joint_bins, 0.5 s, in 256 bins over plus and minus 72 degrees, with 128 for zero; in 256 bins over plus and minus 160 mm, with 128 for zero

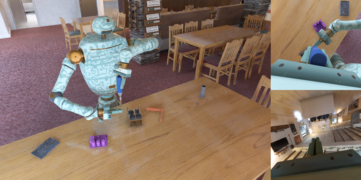R joints 28 43 -45 98 142 -44 101, 465 -81 143, 25 96 -12, -97 26 0, 3. L joints 117 10 -95 91 128 -80 33, 469 -76 341, 11 -32 -94, -94 -35 1, 32. Torso joints 320. Base. Camera 1409 -492 930, -74 42 -52, 50 86 -2

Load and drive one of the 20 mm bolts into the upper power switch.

128 128 128 128 128 128 128 0 124 129 126 131 122 132 128 0 128 128 128 128
